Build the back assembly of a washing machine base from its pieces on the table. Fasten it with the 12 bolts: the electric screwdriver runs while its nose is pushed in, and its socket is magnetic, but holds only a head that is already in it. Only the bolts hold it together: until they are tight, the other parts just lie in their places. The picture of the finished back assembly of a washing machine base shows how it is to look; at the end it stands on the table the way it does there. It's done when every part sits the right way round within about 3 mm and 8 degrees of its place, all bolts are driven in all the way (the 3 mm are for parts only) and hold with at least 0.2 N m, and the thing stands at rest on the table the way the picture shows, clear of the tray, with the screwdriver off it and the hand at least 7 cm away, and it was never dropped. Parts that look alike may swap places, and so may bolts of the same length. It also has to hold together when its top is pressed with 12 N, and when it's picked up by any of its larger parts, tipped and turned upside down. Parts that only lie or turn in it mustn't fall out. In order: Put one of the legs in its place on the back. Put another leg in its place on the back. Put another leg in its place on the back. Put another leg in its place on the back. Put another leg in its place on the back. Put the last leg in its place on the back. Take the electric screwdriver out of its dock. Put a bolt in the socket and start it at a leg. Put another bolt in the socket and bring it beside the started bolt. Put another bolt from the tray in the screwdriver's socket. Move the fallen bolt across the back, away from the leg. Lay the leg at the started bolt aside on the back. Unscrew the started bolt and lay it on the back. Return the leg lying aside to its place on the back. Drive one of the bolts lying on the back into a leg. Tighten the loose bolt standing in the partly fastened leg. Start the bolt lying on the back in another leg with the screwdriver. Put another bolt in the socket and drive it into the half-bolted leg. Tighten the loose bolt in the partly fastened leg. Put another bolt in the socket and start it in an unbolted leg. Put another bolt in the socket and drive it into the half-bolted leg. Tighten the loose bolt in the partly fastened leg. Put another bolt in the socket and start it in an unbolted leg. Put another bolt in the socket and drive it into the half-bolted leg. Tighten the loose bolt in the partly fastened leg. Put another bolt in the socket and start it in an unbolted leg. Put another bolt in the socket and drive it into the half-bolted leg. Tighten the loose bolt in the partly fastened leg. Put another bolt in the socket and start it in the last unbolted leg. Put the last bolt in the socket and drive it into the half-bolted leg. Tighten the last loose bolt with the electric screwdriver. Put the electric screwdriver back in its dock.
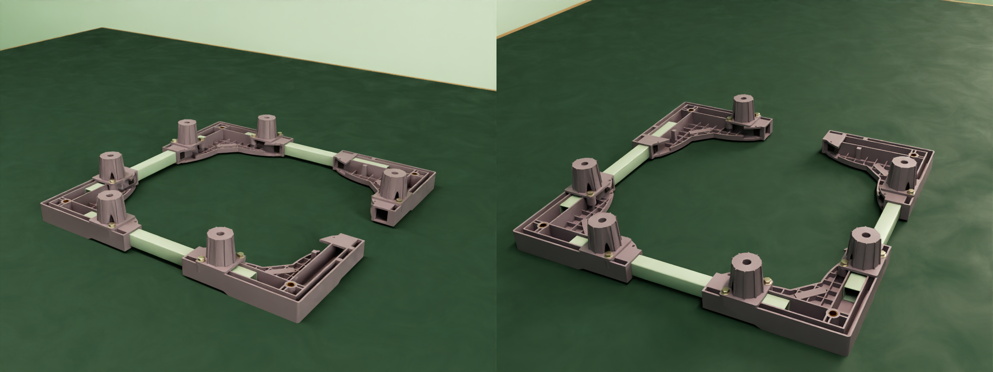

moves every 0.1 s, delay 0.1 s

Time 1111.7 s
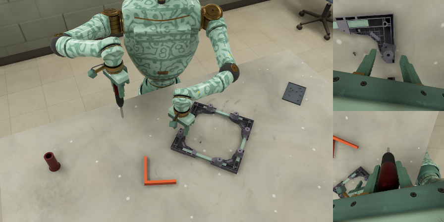C548 R449701457500600499434501575031e391668495 L513757452501600500424500565051e567709498

L500511501
L500507500500500500496
L500503500
hold
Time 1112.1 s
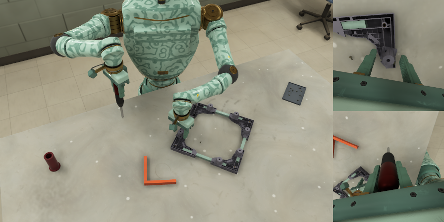C548 R449701457500600499434501575031e391668495 L513761452501600500425500566050e567712499

hold
L500499501500500500460
L500499501500500500460
L500499500500500500490
